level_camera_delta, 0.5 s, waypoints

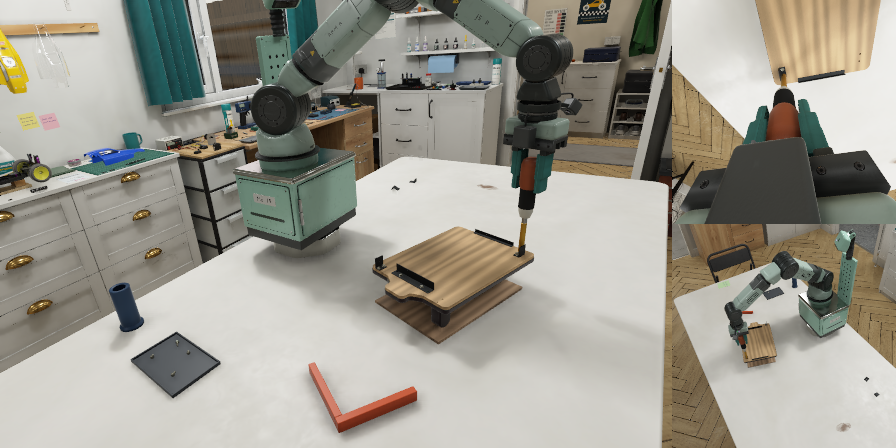R 348 278 741, 0 100 1, -59 0 81, 34. Camera 517, -3 41 91, 100 8 0

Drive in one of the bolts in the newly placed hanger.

R500508500500500500490
